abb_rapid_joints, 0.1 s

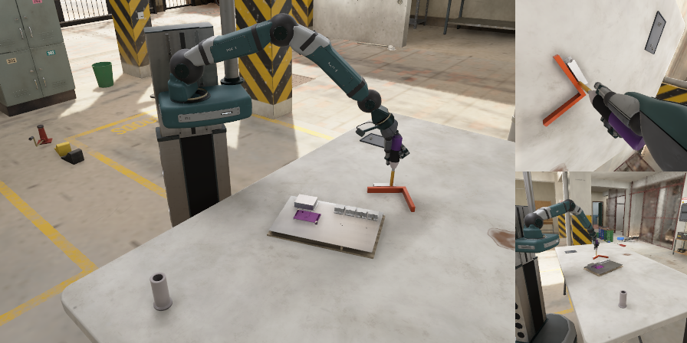R joints -65 64 71 7 -103, 405 656 143, 79 30 -54, -61 54 -58, 0, tips 71 93 77, 22 47 84, 5 40 72. Torso joints 716. Base. Camera 1520 -133 815, -85 21 -48, 26 96 -4
MoveAbsJ [-65.0,64.0,70.8,6.6,-103.1], vmax, fine, tool0;
g_MoveTo 0.0;
Set_thumb [71.0,93.2,77.5];
Set_index [21.7,46.8,84.4];
Set_middle [4.8,40.2,72.3];
Set_torso [716.0];
Set_base [0.0,0.0,0.0];

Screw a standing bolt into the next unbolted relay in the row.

MoveAbsJ [-64.9,64.6,69.5,7.4,-103.4], vmax, fine, tool0;
Set_thumb [64.5,95.6,79.6];
Set_index [21.7,45.2,77.8];
Set_middle [4.9,42.3,65.7];
